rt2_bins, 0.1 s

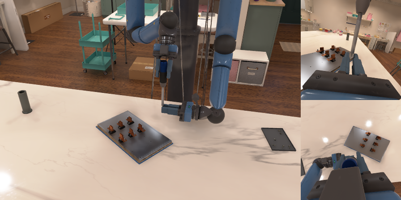R 391 -19 265, 51 1 -86, 0 -100 -1, 35. L 380 -10 95, 0 -100 0, -100 0 0, 14. Camera 1369 166 747, -83 -20 -52, -24 97 0

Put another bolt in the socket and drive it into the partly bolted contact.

0 128 128 133 128 128 128 254 128 128 128 128 128 128 218
